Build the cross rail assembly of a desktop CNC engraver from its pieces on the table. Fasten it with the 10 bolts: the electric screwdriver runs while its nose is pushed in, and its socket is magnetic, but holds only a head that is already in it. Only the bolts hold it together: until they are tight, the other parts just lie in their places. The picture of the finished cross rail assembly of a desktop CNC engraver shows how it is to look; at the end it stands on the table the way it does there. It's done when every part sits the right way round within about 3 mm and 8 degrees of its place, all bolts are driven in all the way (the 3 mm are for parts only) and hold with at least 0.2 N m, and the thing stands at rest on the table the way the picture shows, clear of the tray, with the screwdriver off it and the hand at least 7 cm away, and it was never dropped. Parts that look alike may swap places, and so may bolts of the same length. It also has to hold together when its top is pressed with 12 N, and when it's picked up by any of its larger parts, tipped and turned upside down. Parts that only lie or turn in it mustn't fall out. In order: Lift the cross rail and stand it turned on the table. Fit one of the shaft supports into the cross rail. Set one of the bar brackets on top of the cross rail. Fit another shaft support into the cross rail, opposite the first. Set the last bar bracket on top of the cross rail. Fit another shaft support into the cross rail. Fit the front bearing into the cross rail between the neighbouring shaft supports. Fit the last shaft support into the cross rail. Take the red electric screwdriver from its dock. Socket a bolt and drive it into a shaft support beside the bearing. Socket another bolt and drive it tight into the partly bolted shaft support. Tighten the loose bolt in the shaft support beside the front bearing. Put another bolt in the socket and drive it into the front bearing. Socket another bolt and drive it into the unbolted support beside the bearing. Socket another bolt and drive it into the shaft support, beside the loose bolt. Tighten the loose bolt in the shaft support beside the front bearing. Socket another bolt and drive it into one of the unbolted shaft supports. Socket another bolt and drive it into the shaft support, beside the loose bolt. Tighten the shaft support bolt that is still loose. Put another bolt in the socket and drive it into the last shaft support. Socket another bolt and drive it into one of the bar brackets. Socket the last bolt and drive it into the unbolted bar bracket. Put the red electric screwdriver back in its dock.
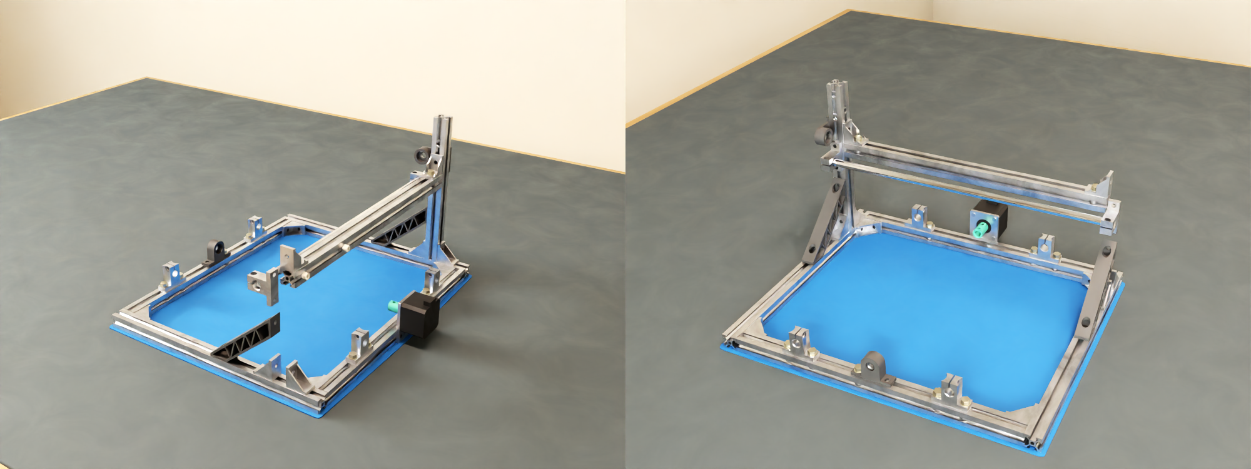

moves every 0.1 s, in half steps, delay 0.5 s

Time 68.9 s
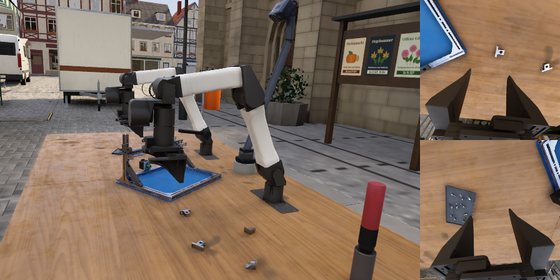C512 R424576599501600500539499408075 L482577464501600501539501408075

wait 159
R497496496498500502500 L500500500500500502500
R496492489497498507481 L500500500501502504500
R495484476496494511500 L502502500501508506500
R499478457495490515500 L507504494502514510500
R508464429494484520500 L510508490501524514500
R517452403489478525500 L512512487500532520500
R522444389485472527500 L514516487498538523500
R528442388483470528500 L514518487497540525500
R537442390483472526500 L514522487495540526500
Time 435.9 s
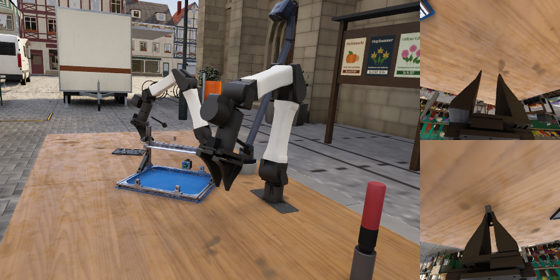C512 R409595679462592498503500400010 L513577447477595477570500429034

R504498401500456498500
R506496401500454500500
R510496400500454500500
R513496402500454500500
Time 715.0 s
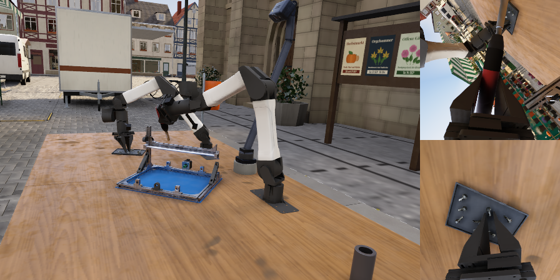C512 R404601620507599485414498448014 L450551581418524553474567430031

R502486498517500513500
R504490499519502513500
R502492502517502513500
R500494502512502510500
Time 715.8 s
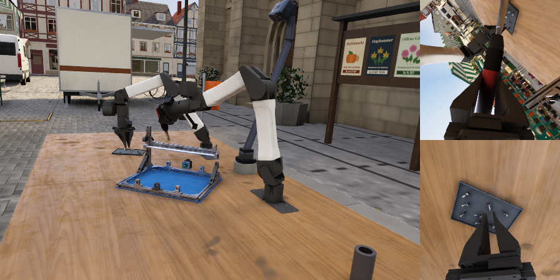C512 R404595620500600496415497448013 L450551581418524553474567430031

hold
hold
hold
hold
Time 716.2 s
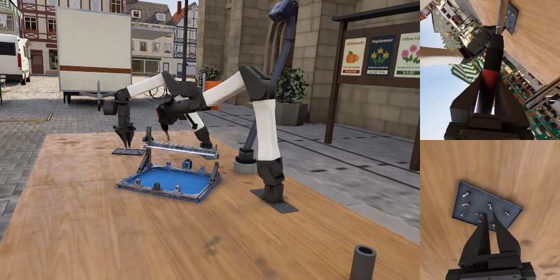C512 R404596621497600500415498448013 L450552581418524553474567430031

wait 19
R500496498
R502504498500502502500
R504516497500502500500
R503528493500500500500
R502536491
R501536494
R504532497
R504526497
R504522497
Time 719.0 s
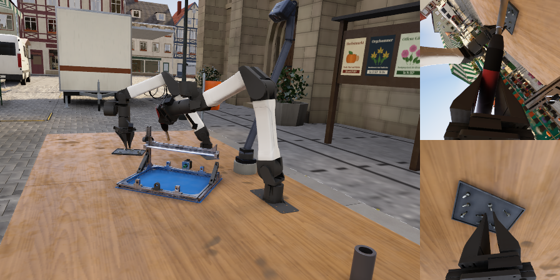C512 R404597621498600499414498448013 L450552581418524553474567430031

R504518497
hold
hold
R506514499499500496487
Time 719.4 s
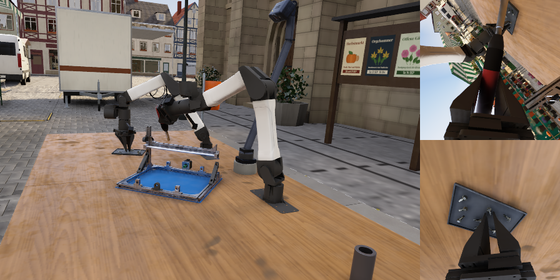C512 R404601620496600499415496448013 L450552581418524553474567430031

hold
hold
hold
hold
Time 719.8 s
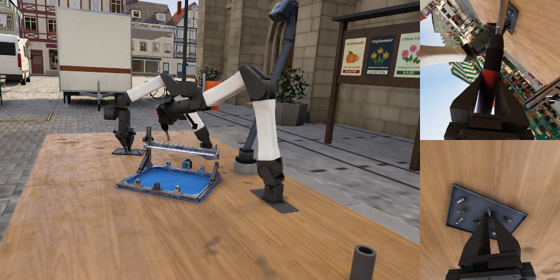C512 R404602620496600499415496448013 L450552581418524553474567430031

hold
hold
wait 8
R504512497
R502506498500500498500
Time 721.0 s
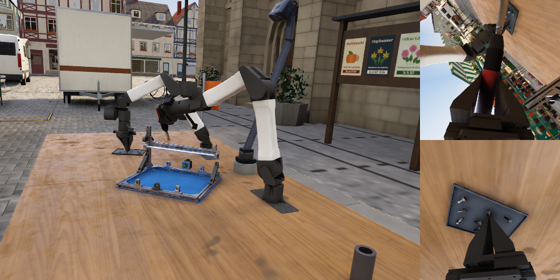C512 R404602620497600499415497448002 L450552581418524553474567430031

R498498500500500500500
R496486499500500502500
R495474497499500504500
R494464499
R496456501497502505500
R507460503494502501500
R521470504491504496500
R536482507486508491500
R553492508481510487500
R573498508474514483500
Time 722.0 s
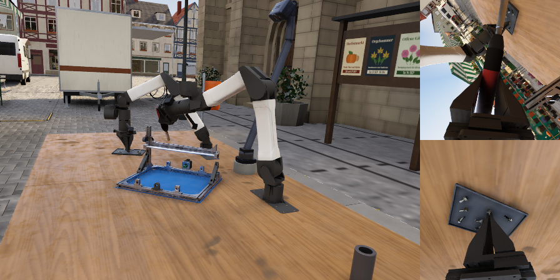C512 R405599620497600499414497448002 L450552581418524553474567430031

R587500505469516480500
R592498500467520480500
R593494495465522480500
R588490492464524483500
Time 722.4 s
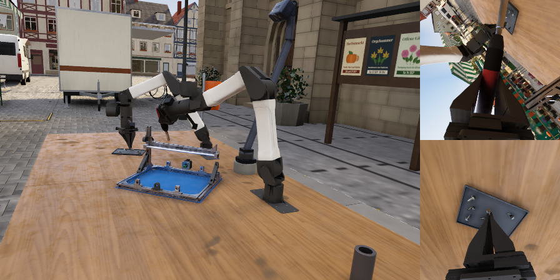C512 R409597621502600492412498452002 L450552581418524553474567430031

R582488492464524483500
R579486486464526485500
R578484482464526485500
R575482477465526487500
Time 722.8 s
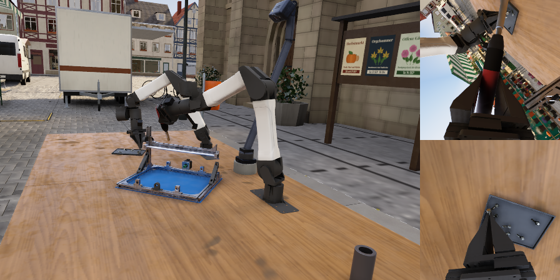C512 R424597622512596474408502462002 L450552581418524553474567430031

R569480476465528489500
R566478472465530491500
R562474471465530491500
R553474471466530493500
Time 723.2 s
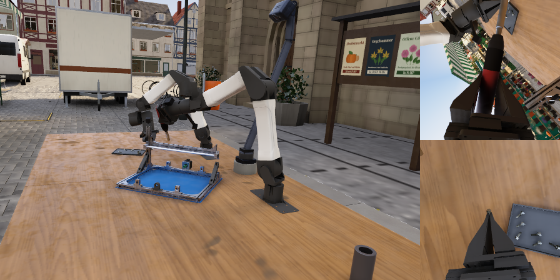C512 R438596620517587453403505475002 L450552581418524553474567430031

R543472473466530495500
R535472472470528494500
R527470470476524495500
R517470472485516497500
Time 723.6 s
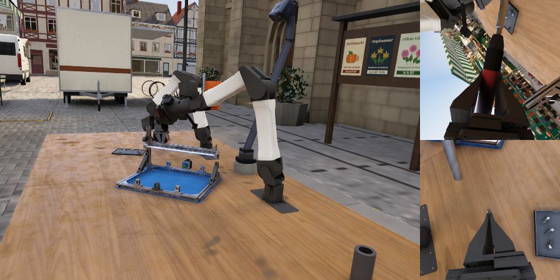C512 R450593616514574434401510490002 L450552581418524553474567430031

R511474475491510498500
R505480483
hold
hold
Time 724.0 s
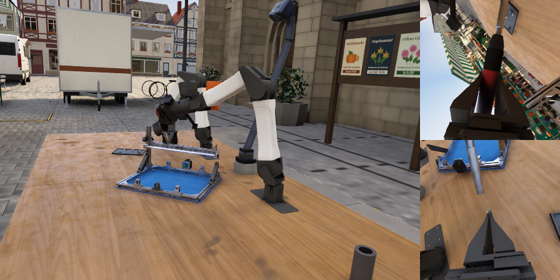C512 R457588611506561421401514504002 L450552581418524553474567430031

hold
hold
hold
hold
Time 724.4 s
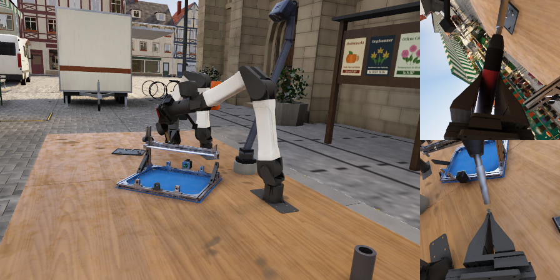C512 R458585609503559419401515507002 L450552581418524553474567430031

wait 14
R503494495
R501488494
R496484493498500500500
R494484491
R492484491 L492420510
R492484491 L494426509516500519500
R494484491496502501500 L494430509516502517500
R498488490 L497430513518504517500
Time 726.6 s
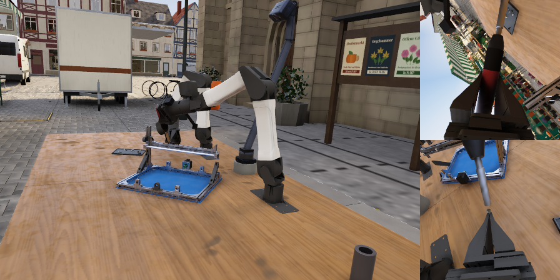C512 R458584608503558419401515507002 L450552581418524553474567430031

R500490490 L500428518
R502492487494502501500 L500426520520504516500
R502492487 L502424522520506516500
L503428524
